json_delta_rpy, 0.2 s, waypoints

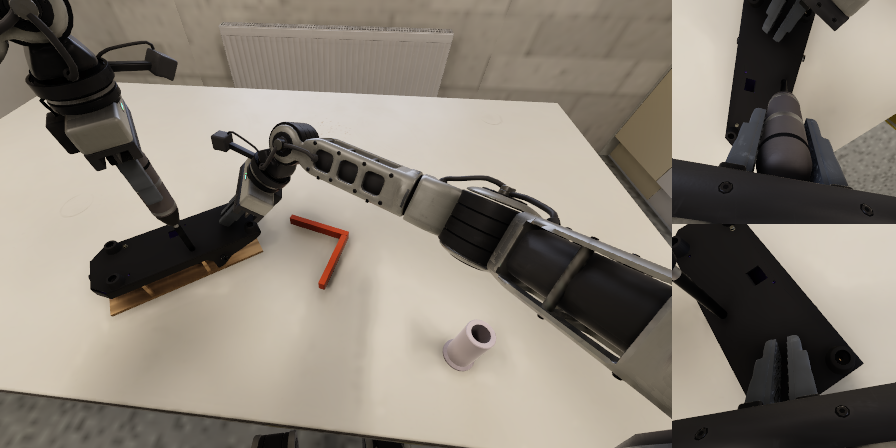R 499 157 78, 0 69 -73, 100 0 1, 9. L 437 217 219, 1 -2 -100, -91 -42 0, 35. Base. Head -6 50. Camera 115 -9 488, 64 -7 -77, -10 -99 0

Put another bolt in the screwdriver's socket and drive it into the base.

{"right": {"position": {"x": -0.1, "y": 0.0, "z": -8.9}, "rotation": {"roll": -0.8, "pitch": 0.2, "yaw": -0.1}}, "left": {"position": {"x": 0.6, "y": 0.6, "z": -6.5}, "rotation": {"roll": -0.2, "pitch": 0.2, "yaw": 0.0}, "grip": 0.23}, "base": {"forward": -0.1, "left": 0.0, "turn_left": 0.0}}
